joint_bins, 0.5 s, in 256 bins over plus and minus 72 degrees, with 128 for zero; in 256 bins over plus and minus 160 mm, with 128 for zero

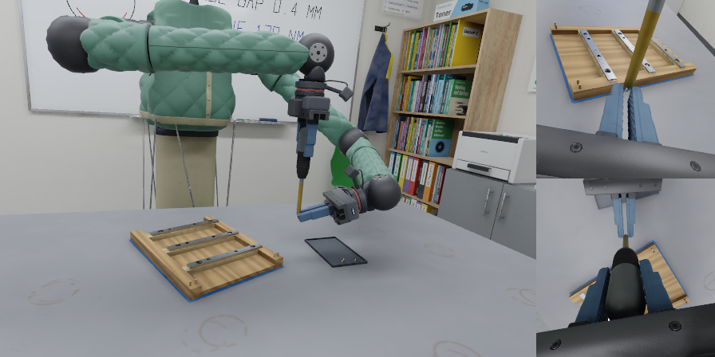R joints 80 10 -85 87 -100 92 -14, 768 182 256, 0 0 -100, 100 0 0, 31. L joints 37 43 -49 83 127 -72 91, 770 193 97, -17 -94 -30, -98 17 1, 7. Torso joints 754. Camera 1452 -152 362, -91 33 -23, 33 94 7

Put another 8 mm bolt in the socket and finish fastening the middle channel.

128 129 128 129 128 128 128 0 129 129 129 126 126 124 121 20 128
